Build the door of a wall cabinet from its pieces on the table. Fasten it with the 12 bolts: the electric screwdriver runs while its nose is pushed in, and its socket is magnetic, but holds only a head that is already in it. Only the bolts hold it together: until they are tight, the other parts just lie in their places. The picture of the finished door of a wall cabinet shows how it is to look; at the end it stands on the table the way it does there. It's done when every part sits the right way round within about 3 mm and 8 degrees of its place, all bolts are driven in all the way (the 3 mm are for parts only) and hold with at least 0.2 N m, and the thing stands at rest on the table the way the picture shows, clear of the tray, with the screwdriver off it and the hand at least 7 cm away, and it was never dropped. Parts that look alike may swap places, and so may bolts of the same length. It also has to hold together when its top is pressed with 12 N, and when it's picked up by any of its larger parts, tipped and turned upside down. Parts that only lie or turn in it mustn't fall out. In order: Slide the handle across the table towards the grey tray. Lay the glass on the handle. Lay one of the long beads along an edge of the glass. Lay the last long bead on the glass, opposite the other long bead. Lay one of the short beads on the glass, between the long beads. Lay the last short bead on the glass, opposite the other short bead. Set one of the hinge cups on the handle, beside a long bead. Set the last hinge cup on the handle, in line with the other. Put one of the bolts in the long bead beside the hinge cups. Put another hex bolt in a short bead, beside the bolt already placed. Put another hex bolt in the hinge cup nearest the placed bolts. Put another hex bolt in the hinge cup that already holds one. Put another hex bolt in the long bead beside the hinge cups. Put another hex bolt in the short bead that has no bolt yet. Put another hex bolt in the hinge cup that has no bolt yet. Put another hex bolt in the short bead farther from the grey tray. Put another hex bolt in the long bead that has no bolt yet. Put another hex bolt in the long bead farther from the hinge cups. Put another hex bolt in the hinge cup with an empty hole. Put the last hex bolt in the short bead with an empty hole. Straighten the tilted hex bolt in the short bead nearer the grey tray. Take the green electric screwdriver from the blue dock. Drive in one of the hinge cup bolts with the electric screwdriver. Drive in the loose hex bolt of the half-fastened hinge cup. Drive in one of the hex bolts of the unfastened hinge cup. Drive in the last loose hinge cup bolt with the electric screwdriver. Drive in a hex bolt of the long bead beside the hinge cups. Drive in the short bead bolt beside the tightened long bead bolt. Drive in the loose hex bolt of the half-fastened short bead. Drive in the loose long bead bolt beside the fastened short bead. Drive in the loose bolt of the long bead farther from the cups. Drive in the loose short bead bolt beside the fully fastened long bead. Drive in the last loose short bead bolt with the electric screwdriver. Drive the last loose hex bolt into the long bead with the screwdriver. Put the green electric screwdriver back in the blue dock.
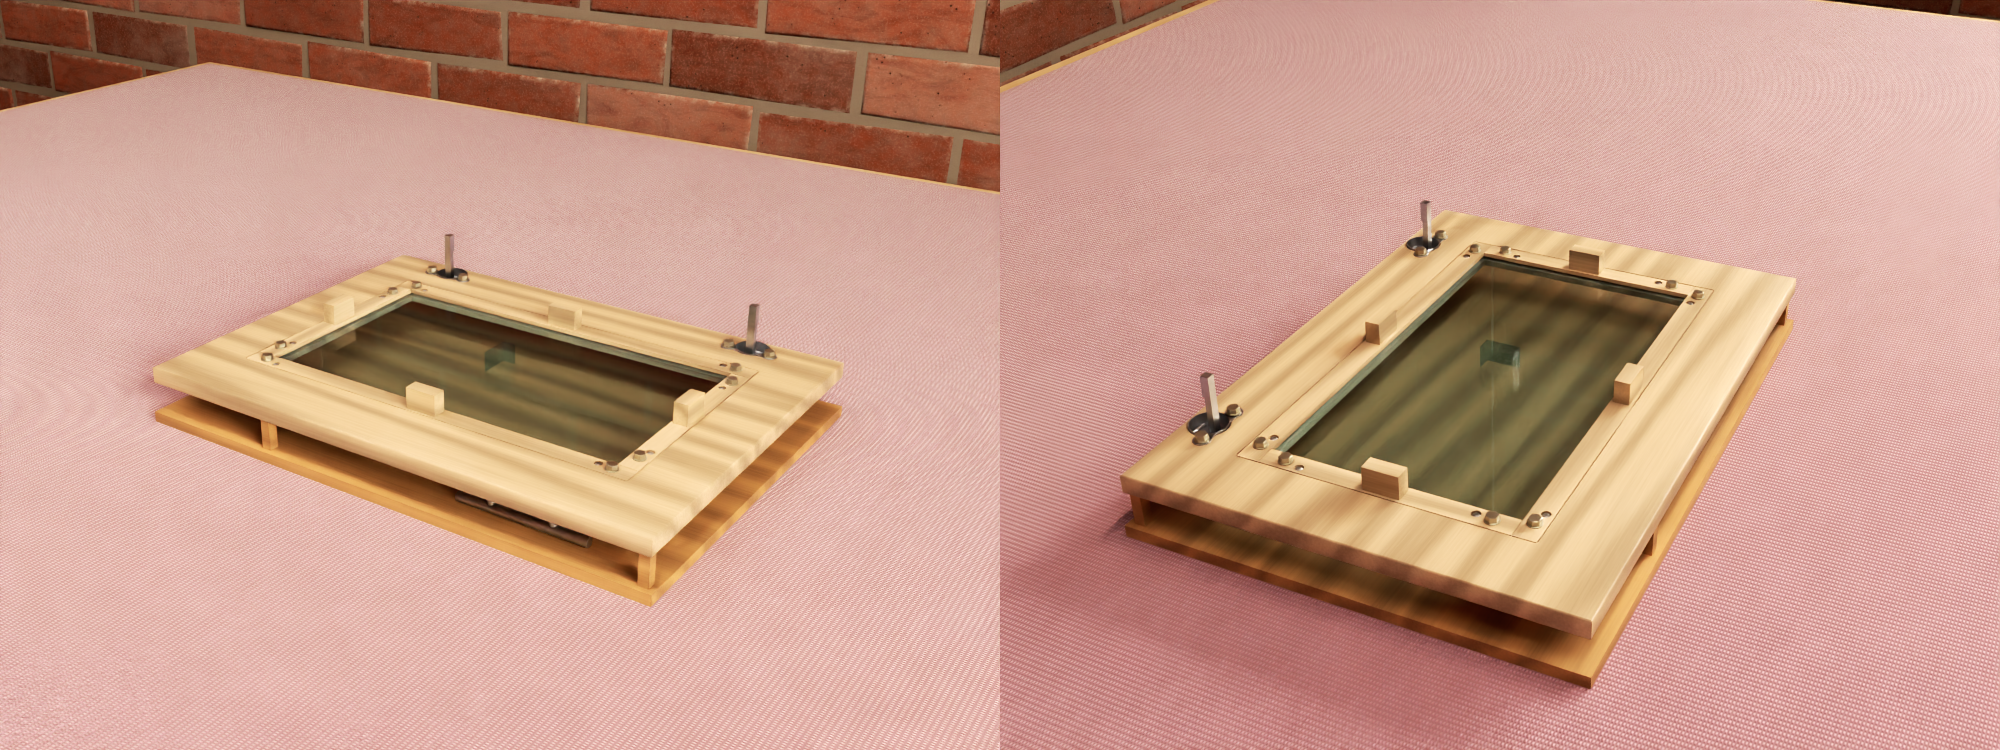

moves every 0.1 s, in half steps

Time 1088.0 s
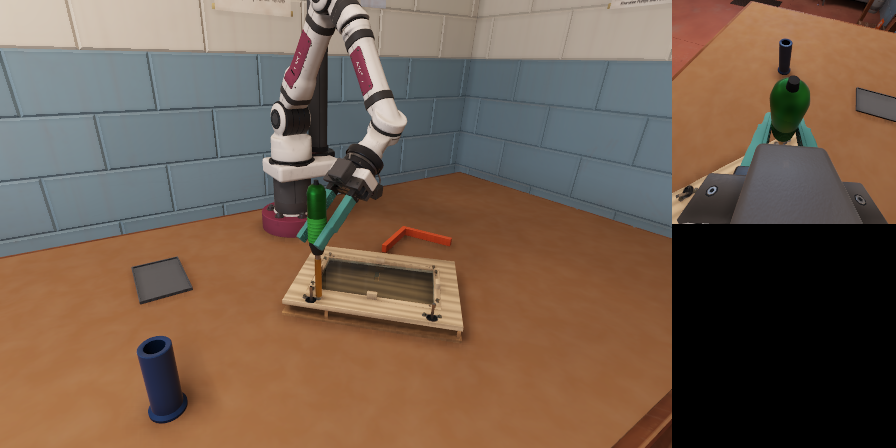C524 R488569382448566446429501570031

hold
hold
R498500502
R498498502
R498500500
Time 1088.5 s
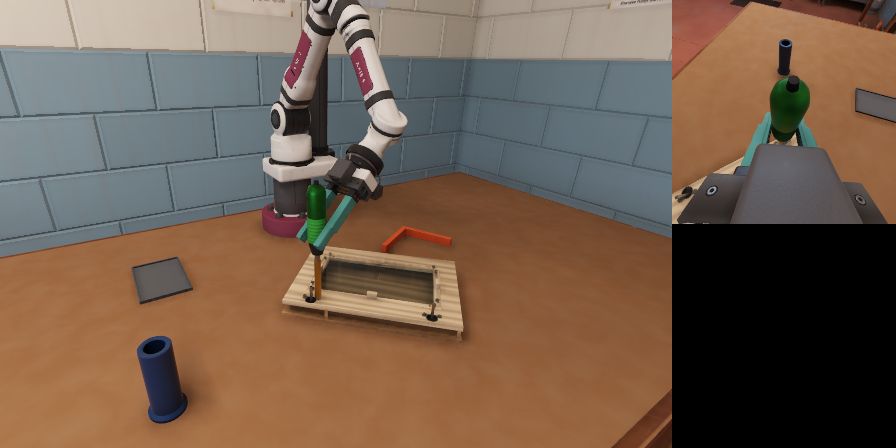C524 R488569382447566446429501570031

hold
hold
R500504500
hold
R498504500
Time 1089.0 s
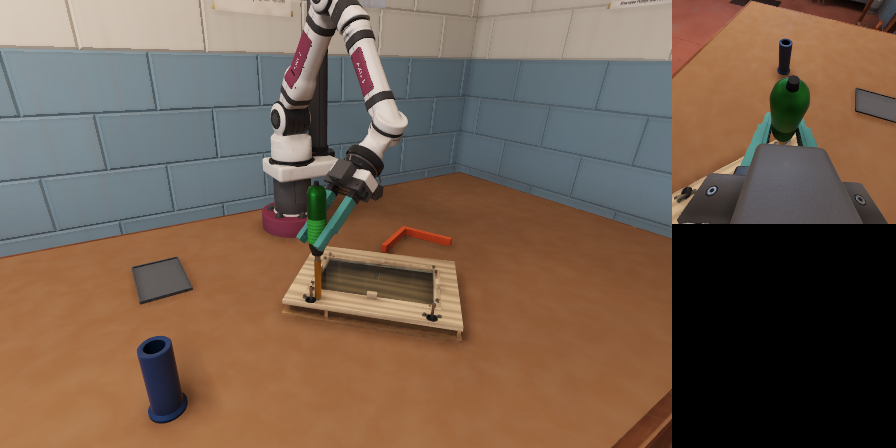C524 R488569382447566446429500570031

R498506500
hold
hold
R498506500
hold
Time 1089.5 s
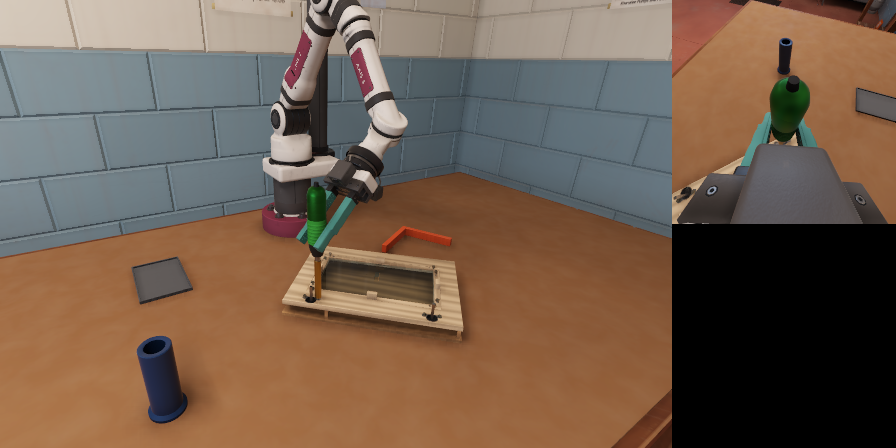C524 R488570382447566446429500570031

hold
hold
hold
hold
hold
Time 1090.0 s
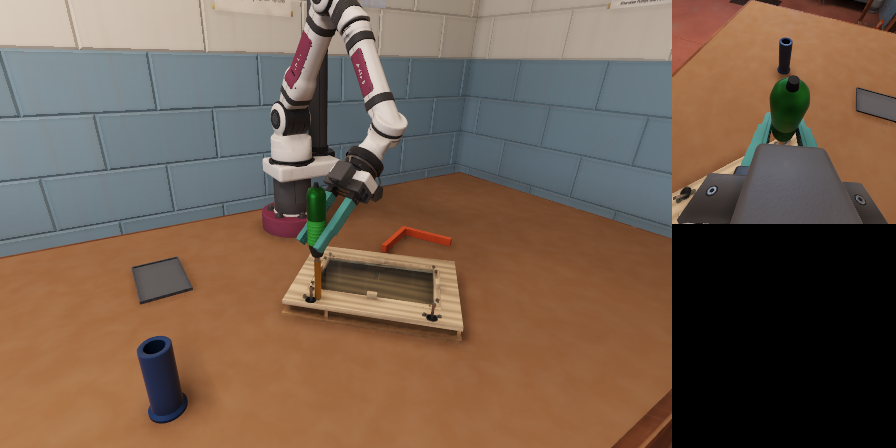C524 R488570382447566446429500570031

hold
hold
hold
hold
hold
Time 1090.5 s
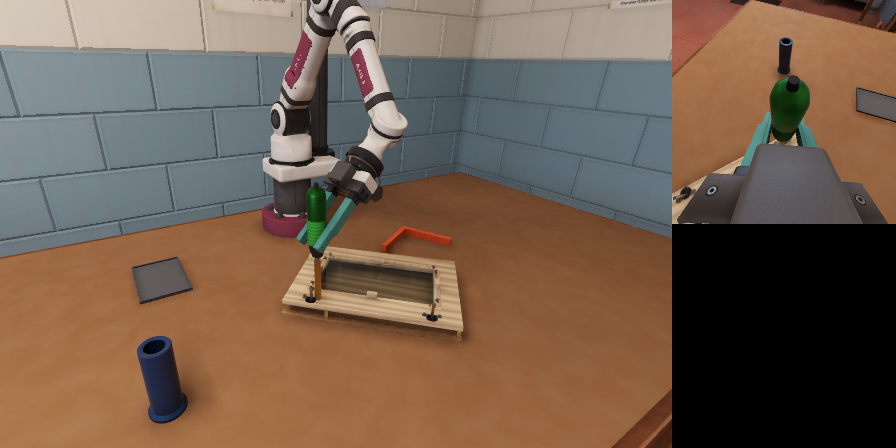C524 R488570382447566446429500570031

hold
hold
hold
hold
hold
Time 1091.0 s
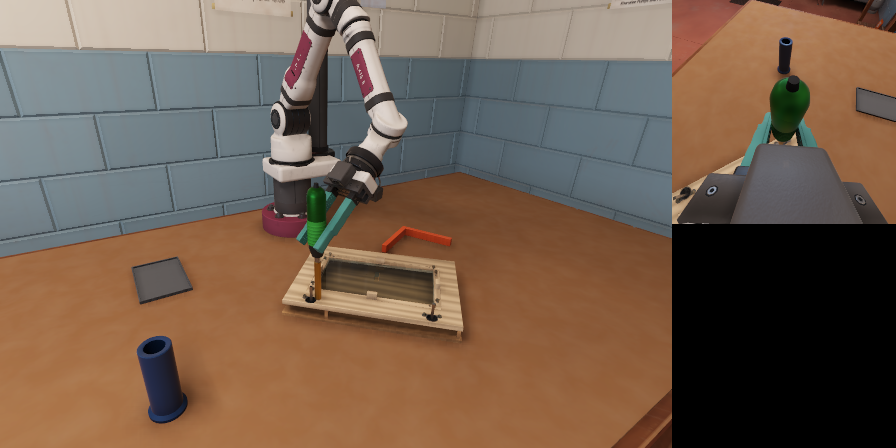C524 R488570382448566446429500570031

hold
hold
hold
hold
hold
hold
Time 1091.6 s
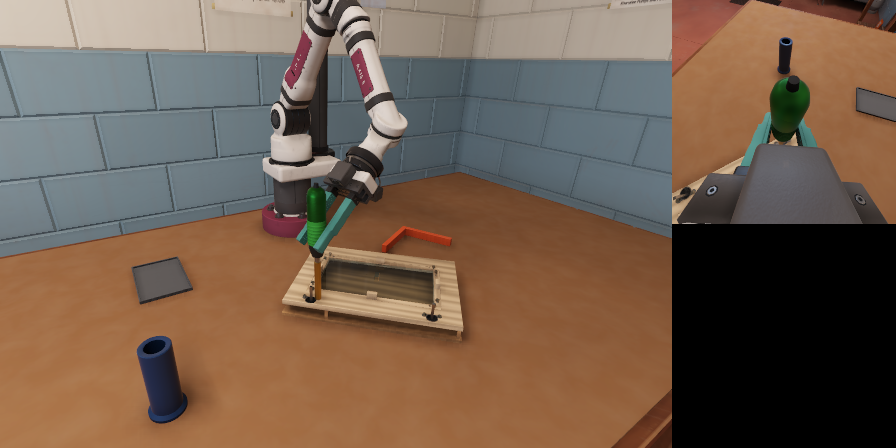C524 R488570382447566446429500570031

hold
hold
hold
hold
hold
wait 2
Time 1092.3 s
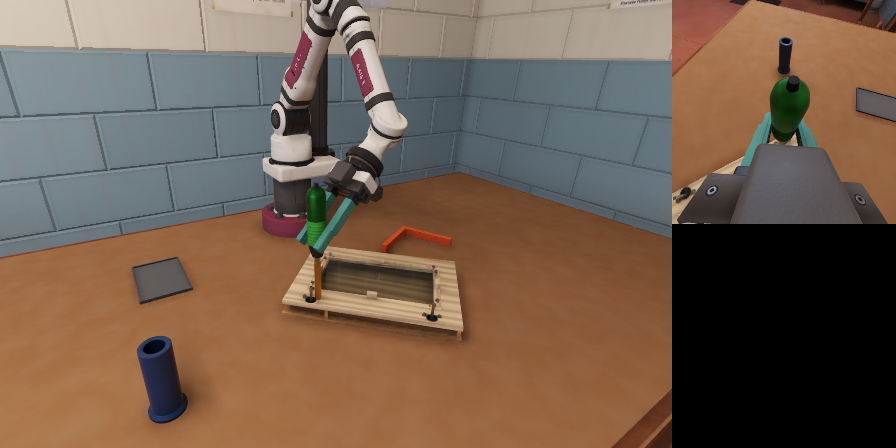C524 R488570382447566446429500570031

hold
hold
hold
hold
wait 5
R498504500
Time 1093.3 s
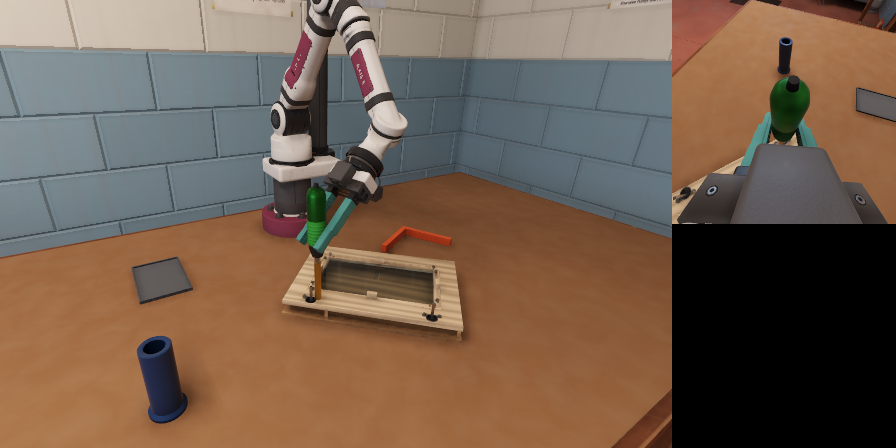C524 R488570382447566446429500570031

R496506501
hold
hold
hold
hold
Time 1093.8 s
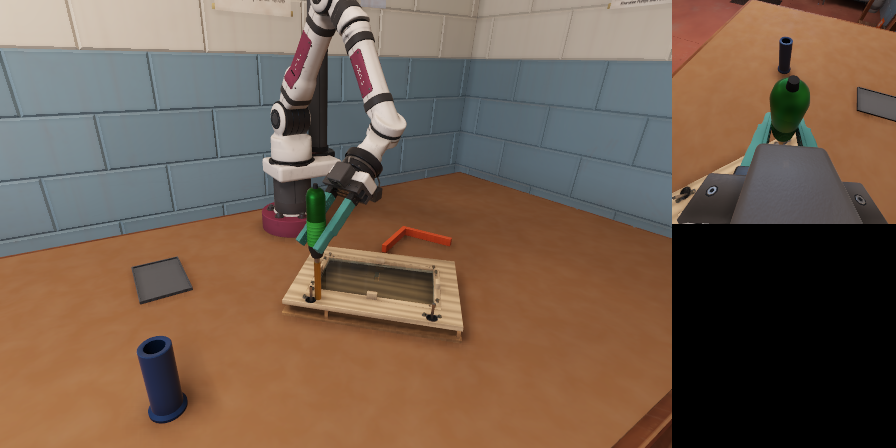C524 R488570382448566446428501570031

hold
hold
R498506502
hold
hold
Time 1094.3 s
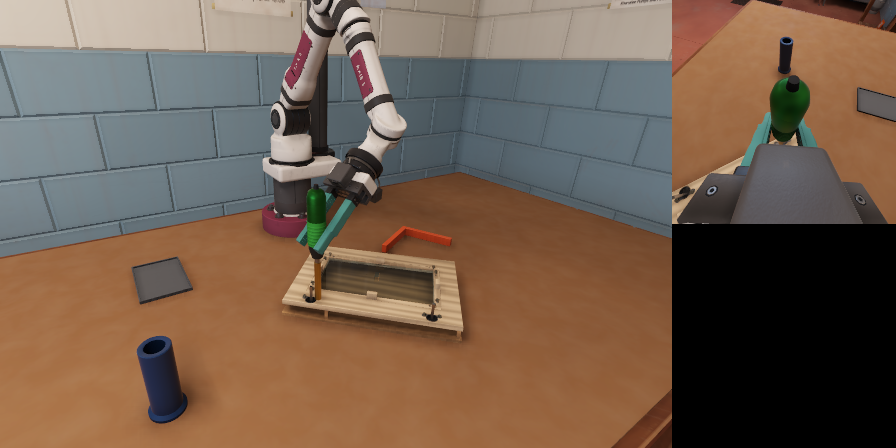C524 R488570382448566445428501569031

R496504501502502502500
hold
hold
hold
R496506501
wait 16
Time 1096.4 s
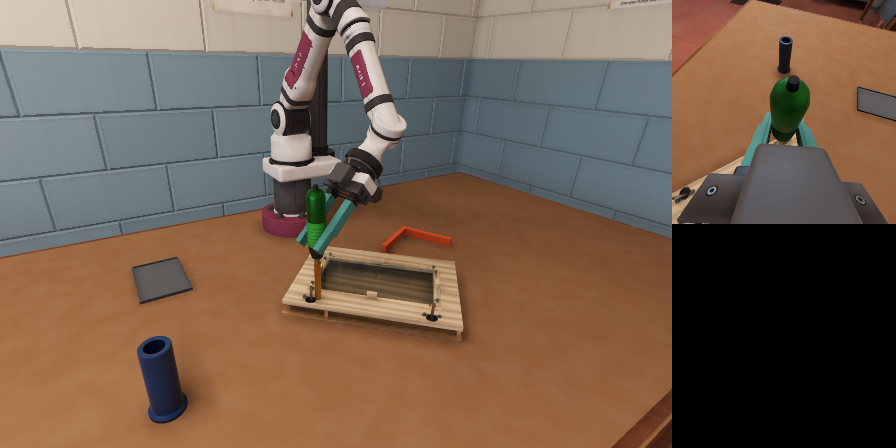C524 R488571382448566446429501570031

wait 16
R500504500
R502502498501500504500
R505502497503500507500
R505502495503500505500
R505504495505500505500
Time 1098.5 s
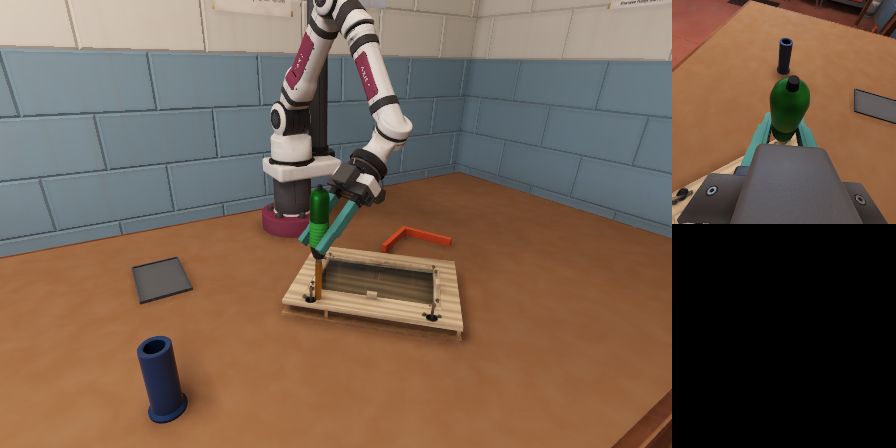C524 R489570381445565447429497570031

R506504493505500505500
R506504493507500506500
R508504492507500508500
R508504492507500508500
R506504489507498508500
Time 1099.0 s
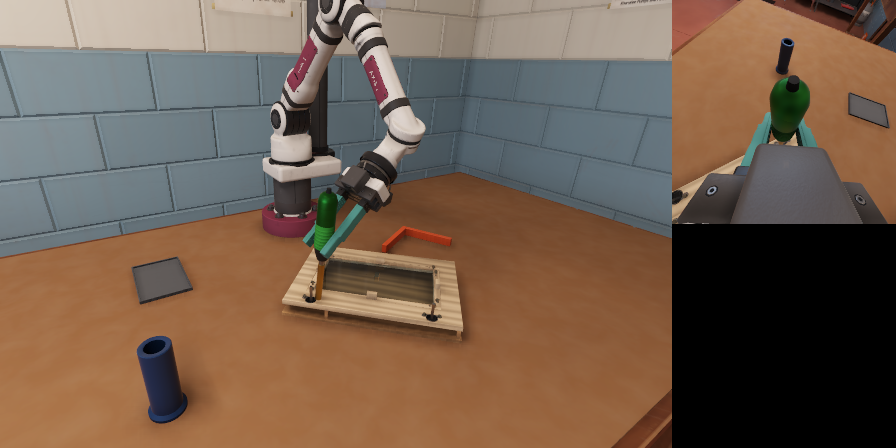C524 R491570380440564452430487570031

R506504489507498508500
R508504490507498508500
R508506490505498507500
R508506492507498508500
R508506490507500508500
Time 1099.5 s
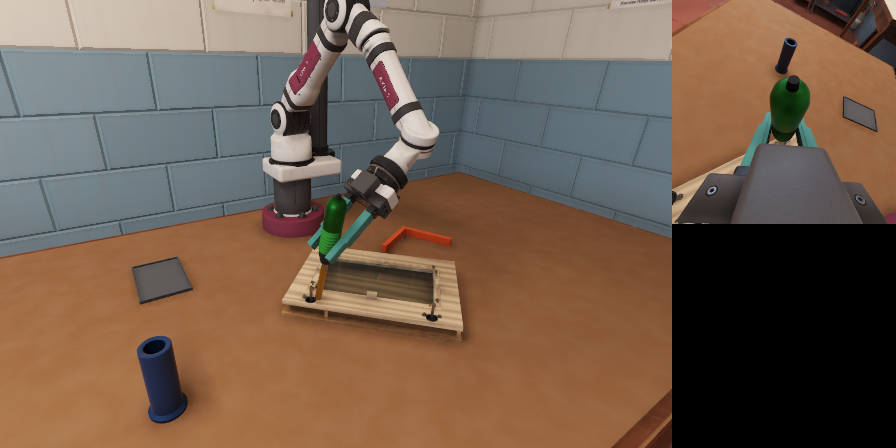C524 R493571378436564457431477568031

R508506492507500508500
R508506492505498507500
R506506491505498507500
R506506489507498508500
R506506491505500505500
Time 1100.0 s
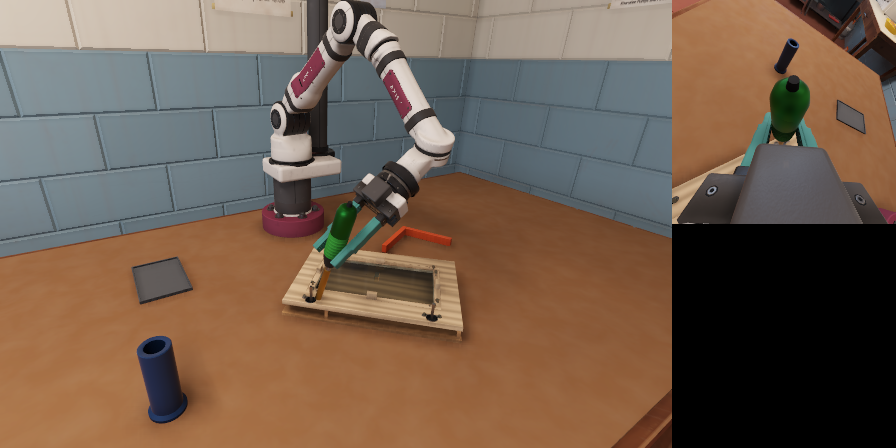C524 R495571375431562462433466566031

R503506495503500505500
R503506497501498504500
R501506496502498502500
hold
hold
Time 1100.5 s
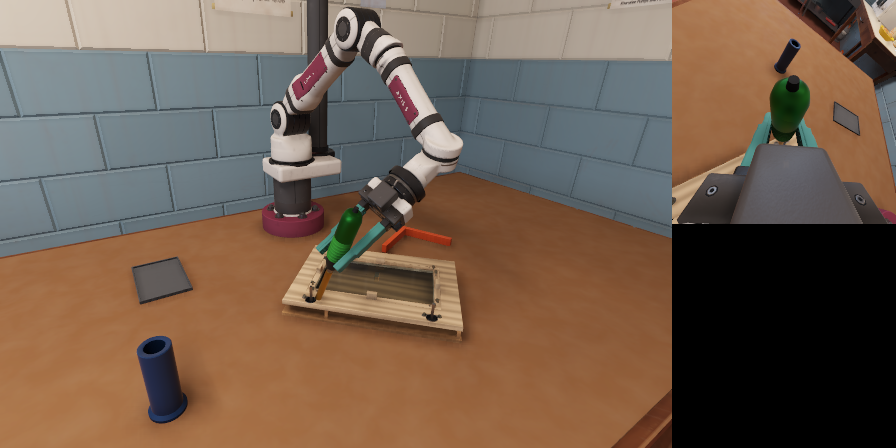C524 R496572374429561464434461564031

R498502500
R498500500
hold
R500500500
R500498500
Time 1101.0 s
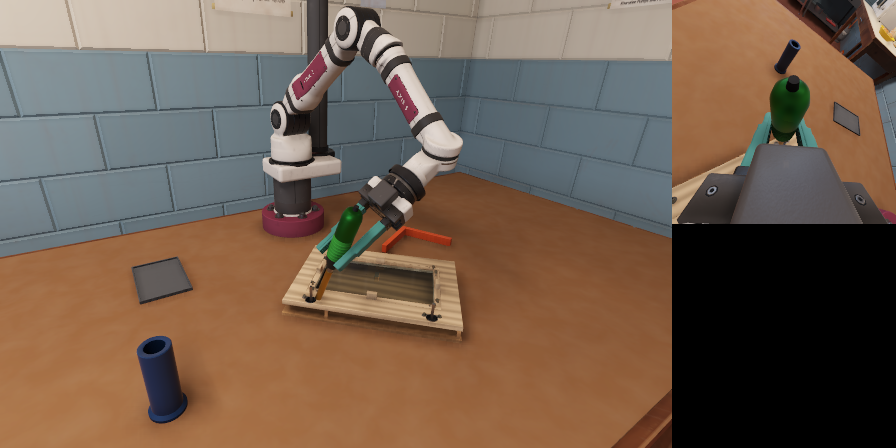C524 R496572374429560464434461564031

hold
R498498498
R500494498
R502492498500500502500
R502492498
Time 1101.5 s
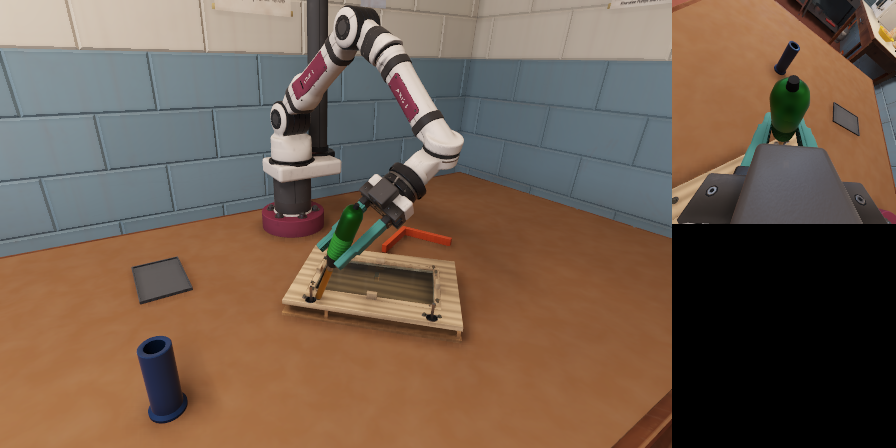C524 R496571374429560464434461565031

hold
hold
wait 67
R500496498500498500500
R503490495500492500500
R504484491502484500500
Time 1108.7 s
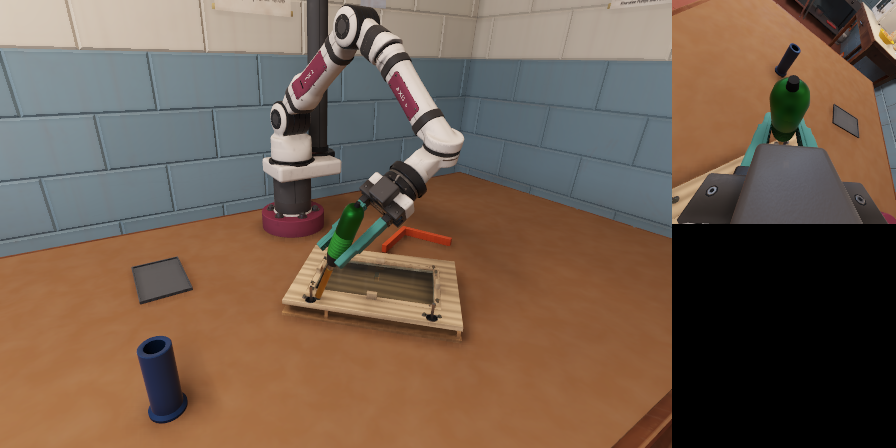C524 R496570374429560463434461564031

R503484484504472501500
R500488480506460499500
R499492475507452497500
R501494476507450495500
R503494478508450492500
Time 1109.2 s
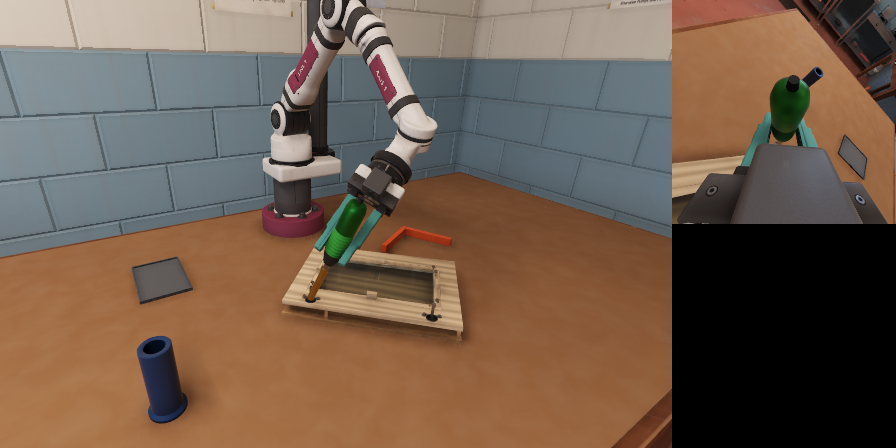C524 R497567368445563444416459537031

R502494482508450490500
R499494485509450488500
R497496487510452484500
R493494492512452482500
R493494496511454478500
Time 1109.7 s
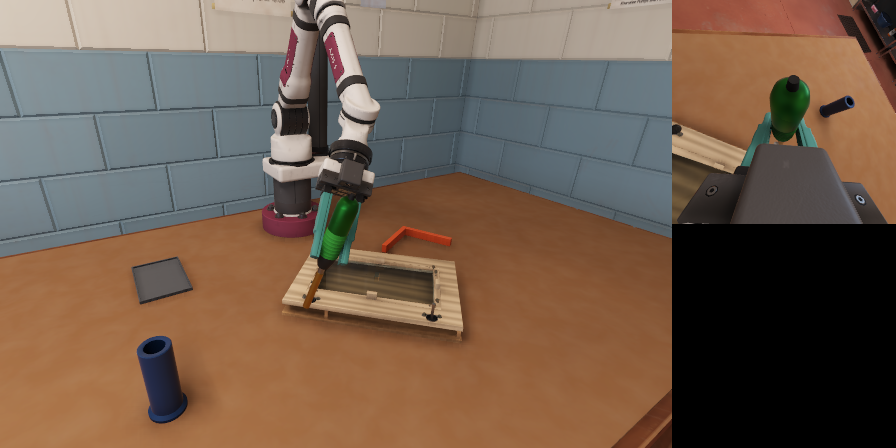C524 R496566364486573433405470487031

R491494502512460472500
R489494512515462468500
R488492518513464468500
R487494522513464470500
R488496526511460476500
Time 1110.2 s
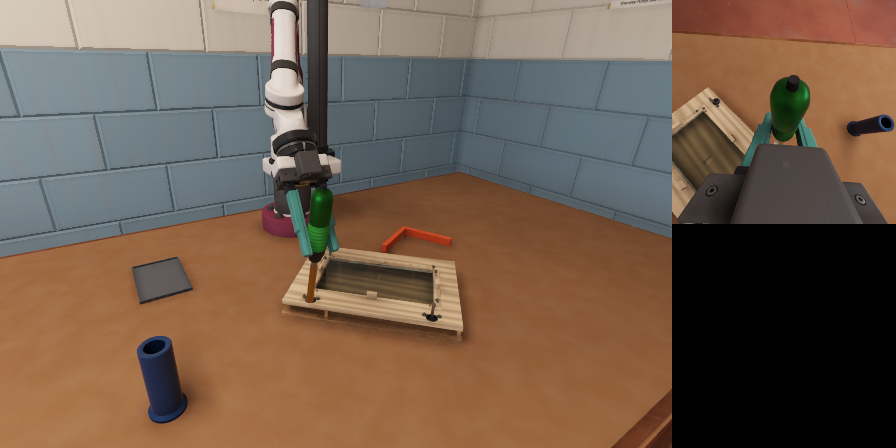C524 R494565367530578445412499452031

R487498530510458482500
R487500530509458488500
R488502526506464489500
R492504519506472493500
R493504513503482497500
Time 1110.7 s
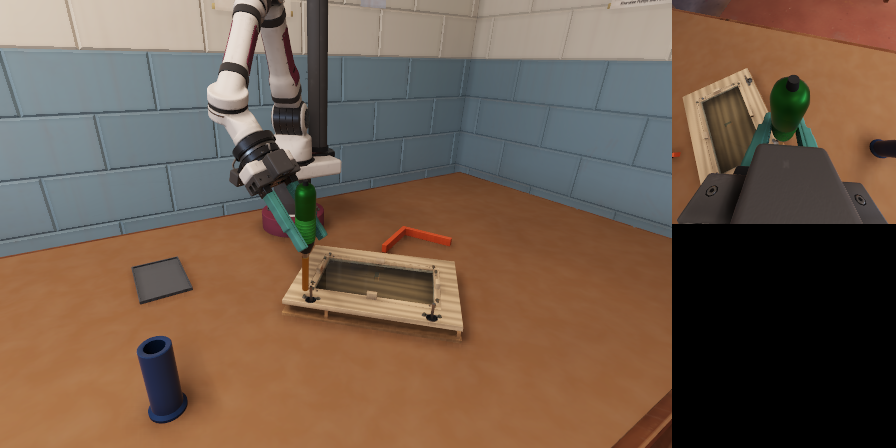C524 R491565374554576464433513427031

R497508505502492498500
R500510502
hold
hold
hold
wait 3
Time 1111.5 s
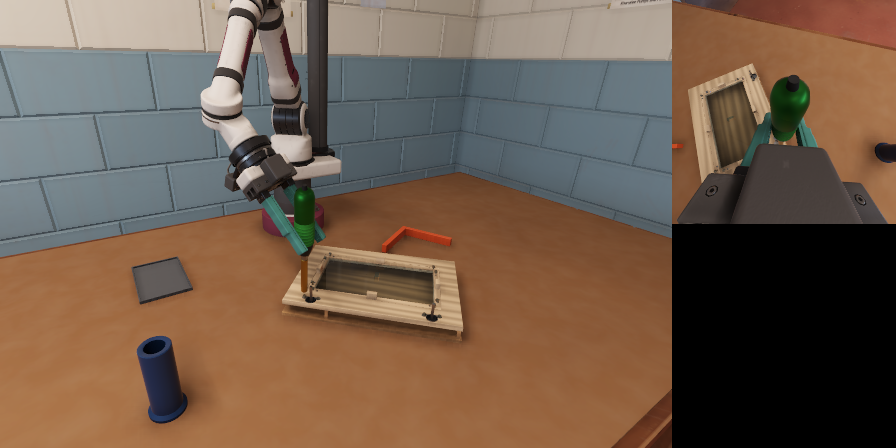C524 R490567376556576468437515424031

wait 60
R500502502
R500506502
R499508504
R499508504
R500508502
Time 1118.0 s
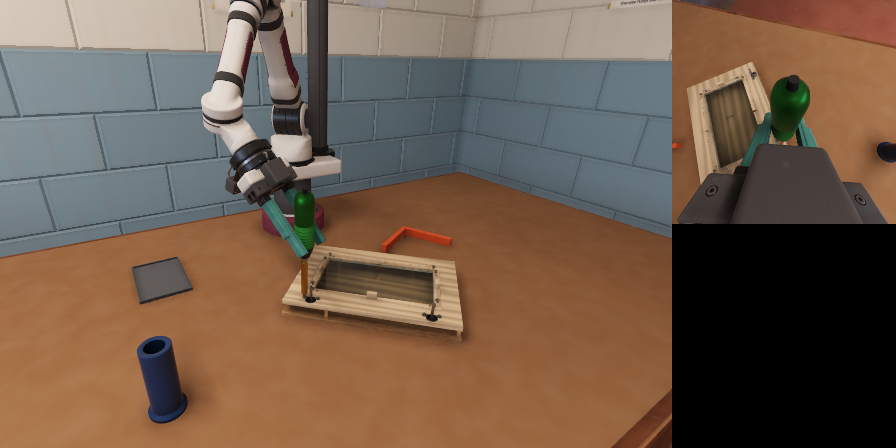C524 R490569376556576468437515424031

R500506502
hold
R500502502
hold
R500502500
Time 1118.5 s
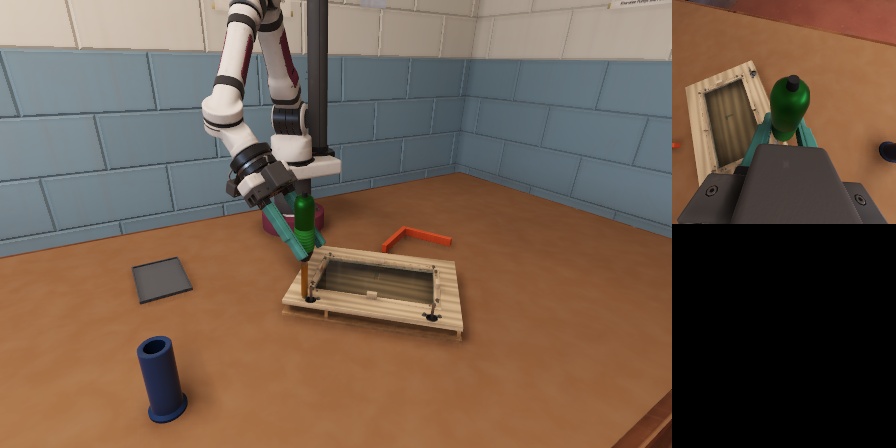C524 R490570377556576468437515424031

R500504500
R500504500
R500506502
hold
hold
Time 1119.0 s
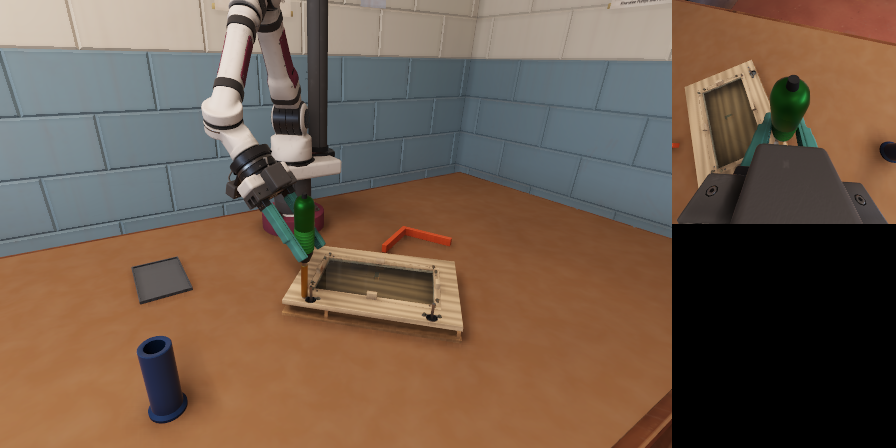C524 R490570377557576468437515424031

hold
R500504500
hold
hold
hold
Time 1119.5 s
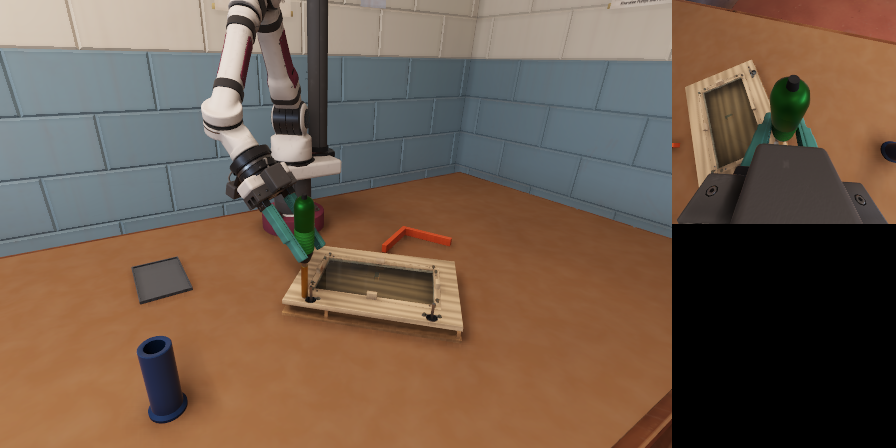C524 R490571377557576468437515424031

hold
hold
hold
hold
hold
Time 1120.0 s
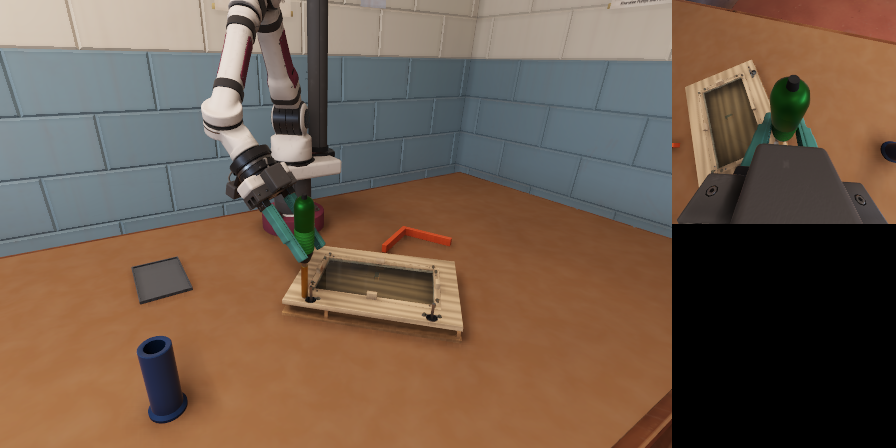C524 R490571377557576468437515424031

hold
hold
hold
hold
hold
hold
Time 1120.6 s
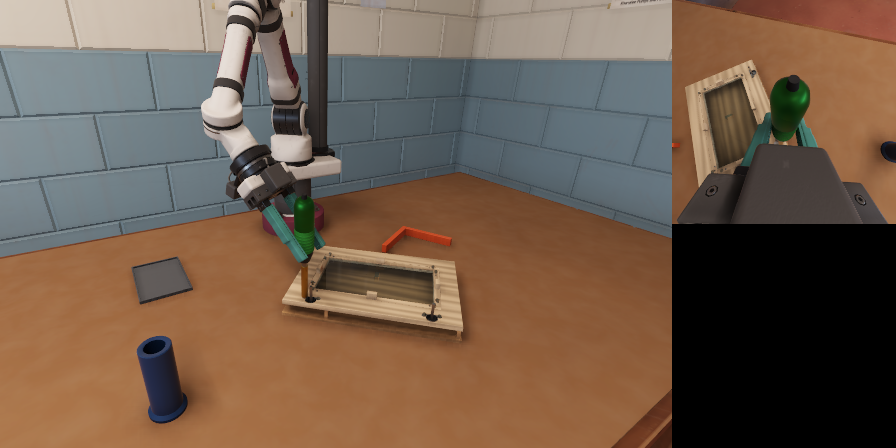C524 R490571377557576468437515424031

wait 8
R500500500
R500498500498498502500
R499498504496498501500
R499498506492500500500
R498496508490500500500
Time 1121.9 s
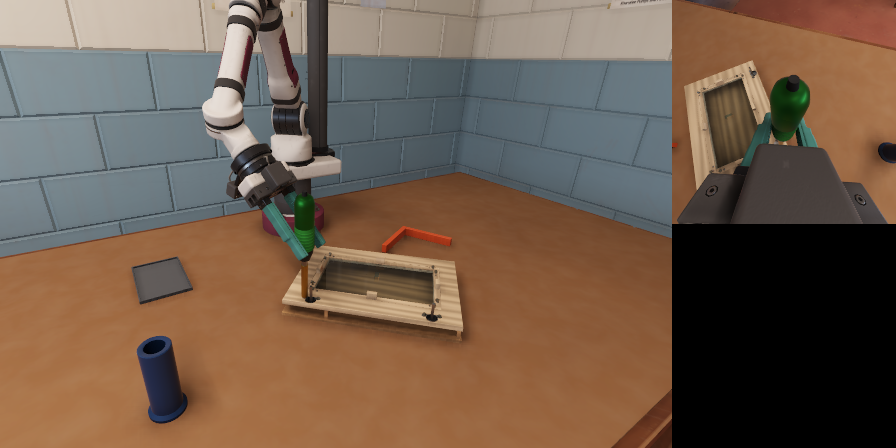C524 R490570378557575466437512423031

R498498510490500500500
R498498510490500498500
R496498509492500498500
R498498510492500498500
R498498510490500500500
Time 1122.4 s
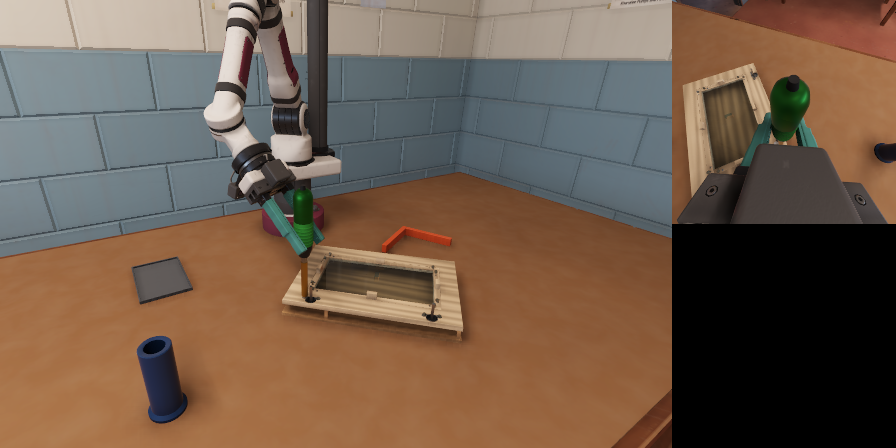C524 R490569380558570459437507422031

R498498510490498500500
R498500510492498498500
R498500510492500498500
R498498510490500500500
R498498510492500500500
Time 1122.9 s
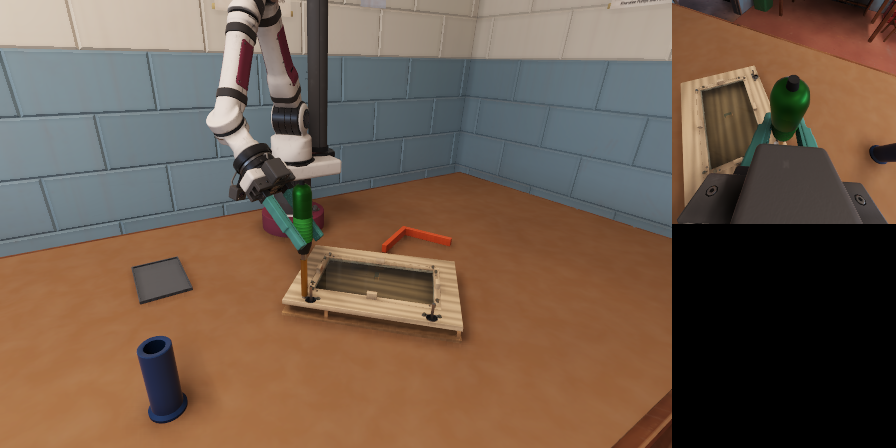C524 R489569383559566453438500422031

R497500505494500501500
hold
hold
R500502500
hold
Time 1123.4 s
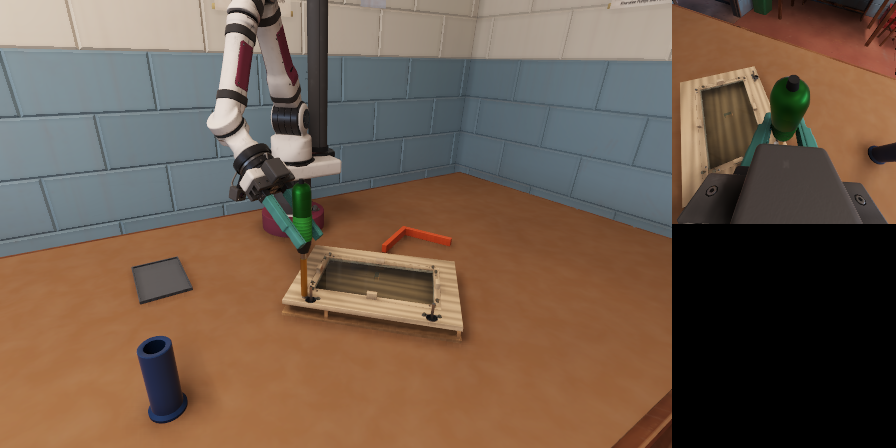C524 R489569384559565452438499422031

hold
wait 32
R500504500
R500504502
R500504502
R500506500
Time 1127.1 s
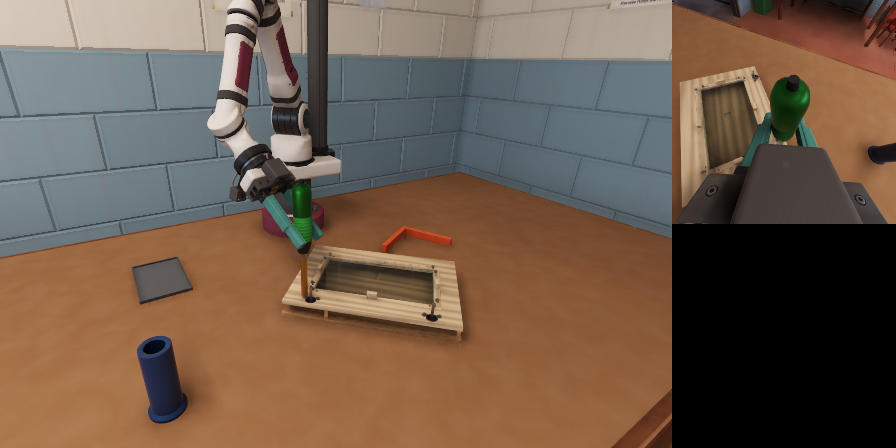C524 R489569384559564452438499422031

hold
R498504500
R498504500
hold
R500504500
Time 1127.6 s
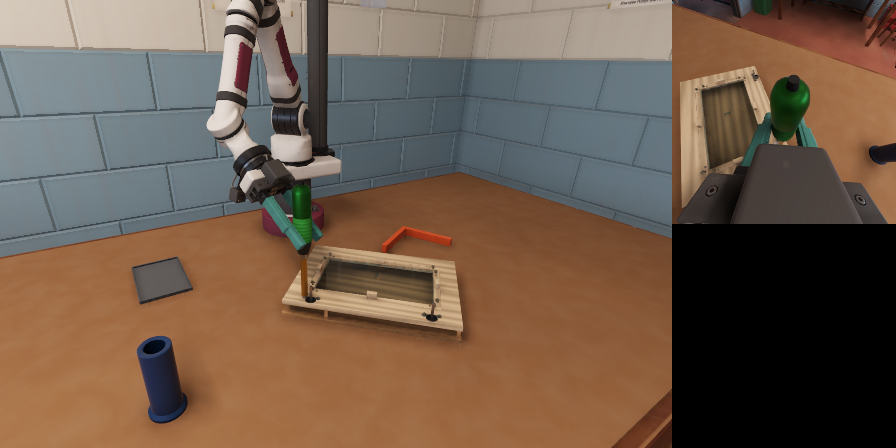C524 R489569384560564452438500422031

hold
hold
hold
hold
hold
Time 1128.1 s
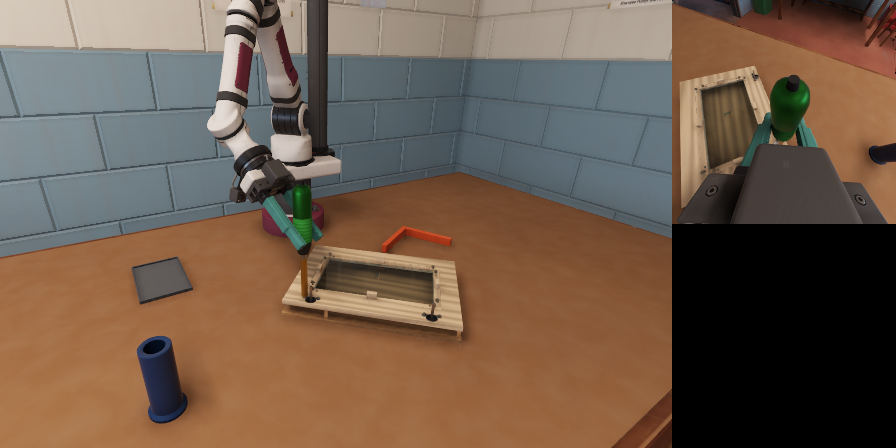C524 R489569384560564452438499422031

hold
hold
hold
hold
hold
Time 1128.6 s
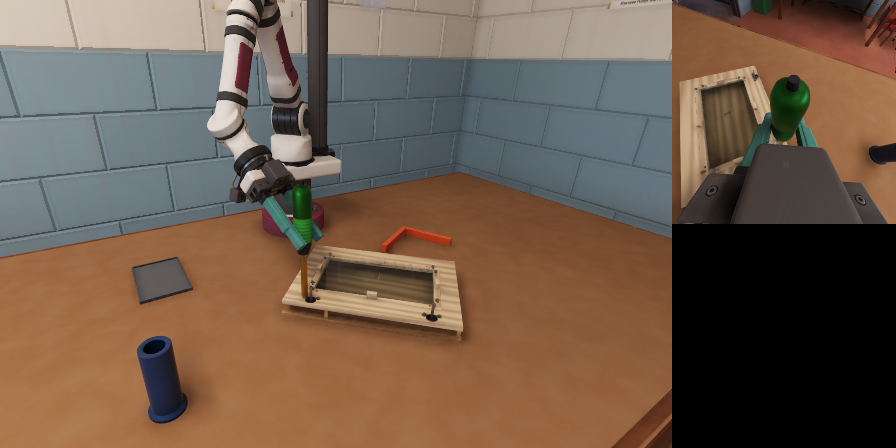C524 R489569384560564452438499422031

hold
hold
hold
hold
hold
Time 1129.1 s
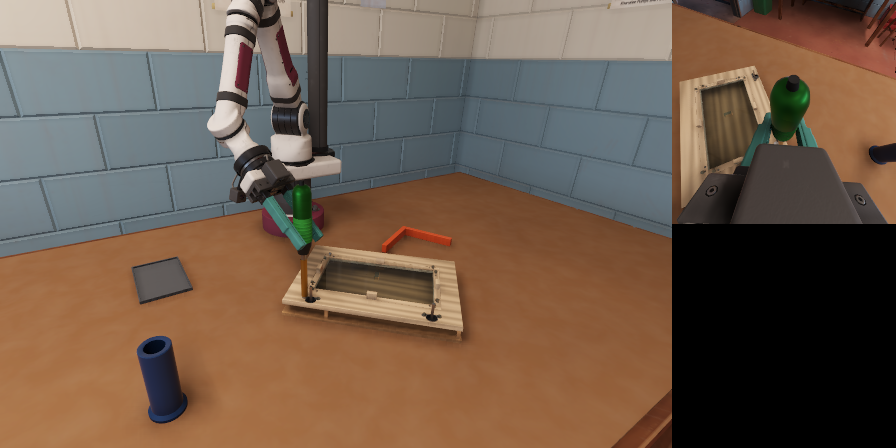C524 R489569384560564452438499422031

hold
hold
hold
hold
hold
